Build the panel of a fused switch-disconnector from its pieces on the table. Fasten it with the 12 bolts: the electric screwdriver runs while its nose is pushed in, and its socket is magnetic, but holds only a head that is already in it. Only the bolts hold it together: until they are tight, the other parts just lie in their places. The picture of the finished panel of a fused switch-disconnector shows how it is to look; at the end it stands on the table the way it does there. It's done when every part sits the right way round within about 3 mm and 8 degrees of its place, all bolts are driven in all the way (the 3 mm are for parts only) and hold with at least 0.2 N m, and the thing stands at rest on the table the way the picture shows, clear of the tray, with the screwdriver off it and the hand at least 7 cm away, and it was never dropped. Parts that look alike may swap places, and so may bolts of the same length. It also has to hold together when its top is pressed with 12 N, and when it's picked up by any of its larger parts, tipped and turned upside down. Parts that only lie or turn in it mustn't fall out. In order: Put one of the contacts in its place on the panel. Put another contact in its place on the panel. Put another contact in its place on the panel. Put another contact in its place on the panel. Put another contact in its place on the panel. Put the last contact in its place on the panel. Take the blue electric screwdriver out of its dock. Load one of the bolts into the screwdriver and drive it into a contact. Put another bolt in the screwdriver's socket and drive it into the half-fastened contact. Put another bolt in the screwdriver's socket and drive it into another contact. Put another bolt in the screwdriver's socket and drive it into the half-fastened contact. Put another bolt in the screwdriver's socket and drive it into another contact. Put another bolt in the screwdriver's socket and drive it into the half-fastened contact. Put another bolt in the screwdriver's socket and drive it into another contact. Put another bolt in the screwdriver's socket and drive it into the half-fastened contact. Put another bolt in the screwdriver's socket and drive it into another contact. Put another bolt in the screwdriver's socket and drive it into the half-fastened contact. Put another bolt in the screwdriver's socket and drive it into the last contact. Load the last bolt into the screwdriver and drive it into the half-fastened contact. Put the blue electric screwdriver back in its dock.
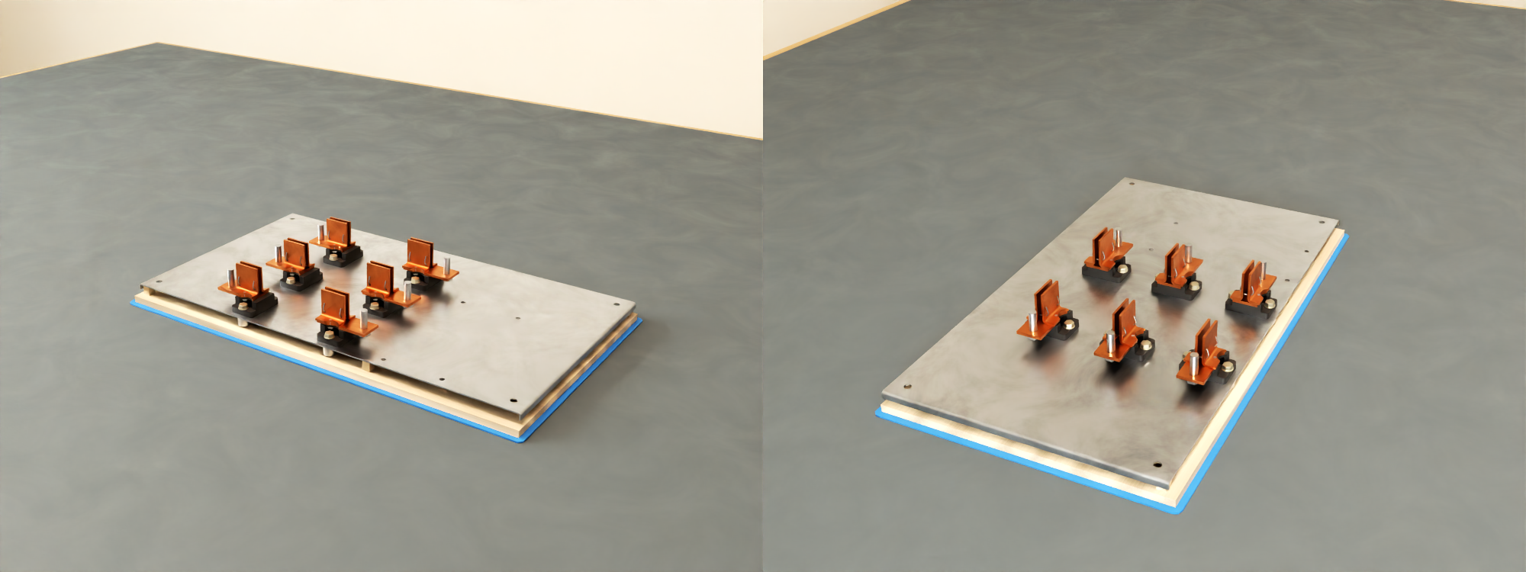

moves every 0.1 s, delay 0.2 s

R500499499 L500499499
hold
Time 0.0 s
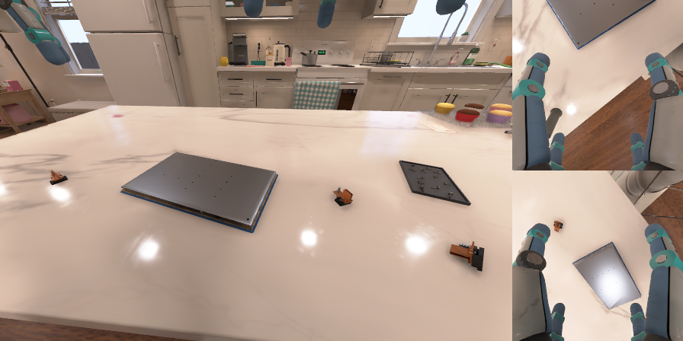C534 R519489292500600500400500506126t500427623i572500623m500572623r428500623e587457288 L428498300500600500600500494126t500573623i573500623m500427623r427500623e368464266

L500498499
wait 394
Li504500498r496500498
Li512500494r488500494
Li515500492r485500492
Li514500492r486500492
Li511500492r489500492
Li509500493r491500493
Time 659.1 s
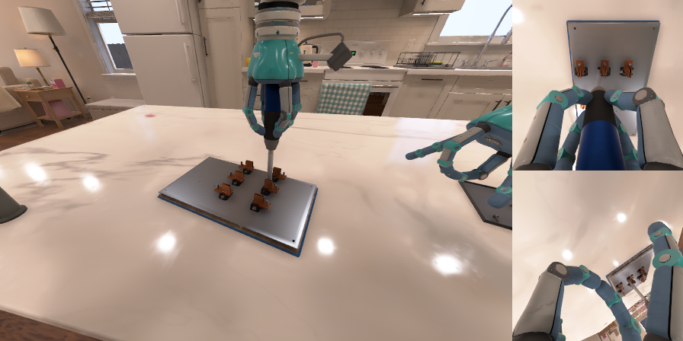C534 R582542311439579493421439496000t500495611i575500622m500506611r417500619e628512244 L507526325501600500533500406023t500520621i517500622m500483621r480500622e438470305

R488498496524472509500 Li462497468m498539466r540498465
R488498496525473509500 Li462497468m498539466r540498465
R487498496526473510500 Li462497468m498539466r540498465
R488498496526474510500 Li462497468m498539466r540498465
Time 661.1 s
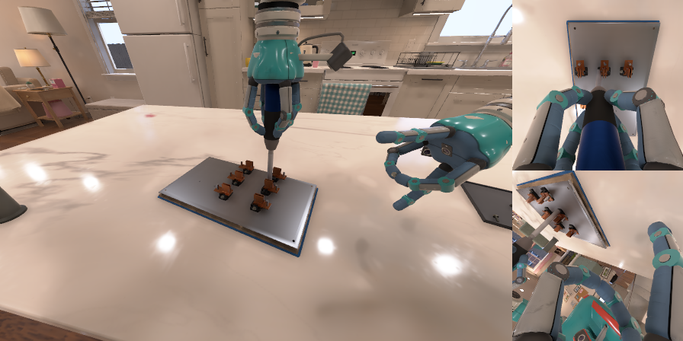C534 R552537302418557490512500401000t500495611i575500622m500506611r417500619e616527240 L508526325501600500533500406023t500520621i517500622m500483621r480500622e438470305

Li462497468m498539466r540498465
Li462497468m497539466r540498465
Li462497468m497539466r540498465
Li462497468m497539466r540498465
Li462497468m497539466r540498465
Li462497468m497539466r540498465
Li462497468m497539466r540498465
Li462497468m497539466r540498465
L499503499t500478487i469498478m498532477r534498476
L499505499t500492496i488499494m499513494r513499494
L499507498t500501500i501500500m500499500r499500500
Lt500502500i502500500m500498500r498500500
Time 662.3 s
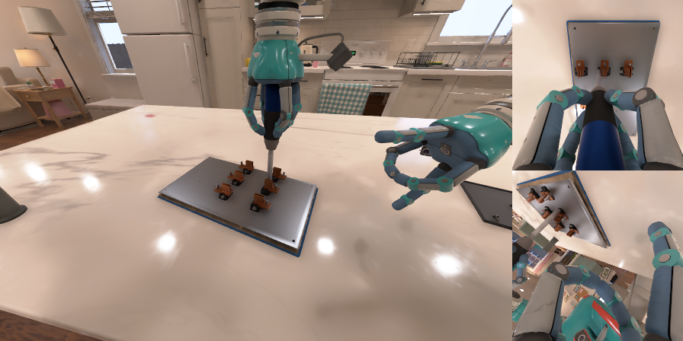C534 R551537302418557490512500401000t500495611i575500622m500506611r417500619e616527241 L507526325501600500533500406023t500520621i517500622m500483622r480500622e438470305

L499506498499500501500t500498499i494500498m500506498r506500498
Lt500485493i476500487m500524487r525500488
Lt500474484i463500472m500537472r537500473
Lt500471481i460500466m500539467r540500468
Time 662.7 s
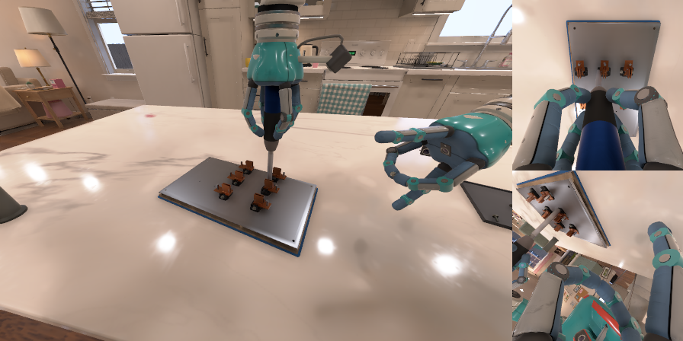C534 R552537302418557490512500401000t500495611i575500622m500506611r417500619e616527241 L507527325501600500533500406025t500521621i518500622m500482622r480500622e438470305

Lt500472481
hold
Li461500467
hold
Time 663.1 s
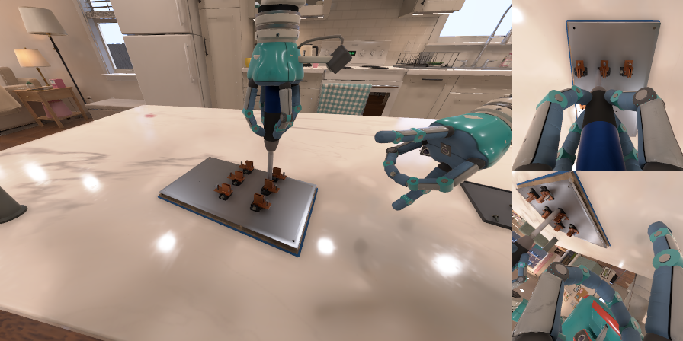C534 R552537302418557490512500401000t500495611i575500622m500506611r417500619e616527241 L507527325501600500533500406023t500520621i517500621m500483621r480500621e438470305

L499504499
L499501499
L500497499
L500490498
